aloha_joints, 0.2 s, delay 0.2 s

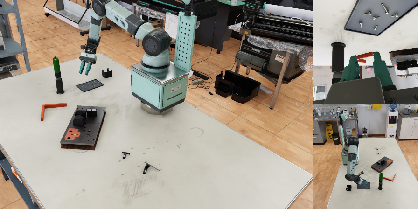R joints 71 63 -17 92 62 70 16, 202 -463 94, 61 36 -70, -56 82 -6, 28. Camera 1001 1020 933, -59 -60 -54, -74 68 5
[1.243, 1.095, -0.290, 1.606, 1.083, 1.215, 0.280, 0.30]

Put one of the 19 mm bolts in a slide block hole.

[1.291, 1.197, -0.255, 1.552, 1.152, 1.234, 0.336, 0.30]
